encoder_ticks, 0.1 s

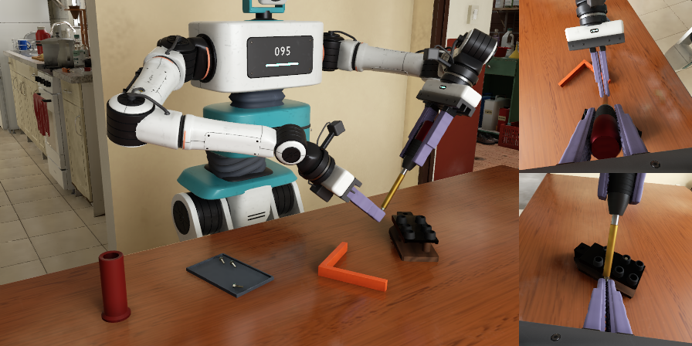R joints 68 45 -86 103 -86 35 -29, 491 -11 84, 20 74 -64, 97 -26 0, 3. L joints 81 32 -69 79 -73 88 122, 510 69 199, -13 -51 -85, -97 26 0, 32. Torso joints 319. Base. Camera 1189 -802 480, -78 55 -29, 58 82 0
2824,2557,1065,3214,1074,2449,1717,3,2974,2411,1259,2944,1212,3044,3437,32,319,0,0,2048

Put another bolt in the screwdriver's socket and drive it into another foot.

2824,2557,1066,3215,1074,2448,1717,0,2975,2408,1259,2939,1214,3045,3437,22,319,0,0,2048
